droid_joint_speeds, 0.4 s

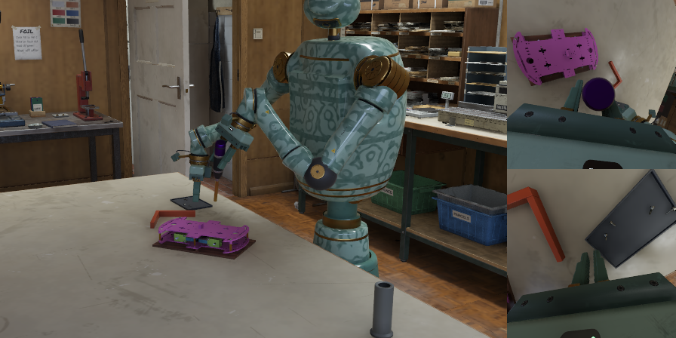R joints 12 51 -29 111 75 -101 -84, 373 -335 45, 9 -1 -100, -50 -86 -4, 9. L joints 36 -4 -49 114 63 -139 126, 421 -58 233, 44 -26 -86, 20 -91 37, 32. Torso joints 365. Base. Camera 1194 1558 626, -47 -85 -23, -88 48 1

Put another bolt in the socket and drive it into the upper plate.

[0.00, 0.07, 0.11, -0.22, 0.26, -0.06, -0.06, 0.91, 0.00, 0.00, 0.00, 0.00, 0.00, -0.01, 0.01, 1.00, -0.001, 0.000, 0.000, 0.000]
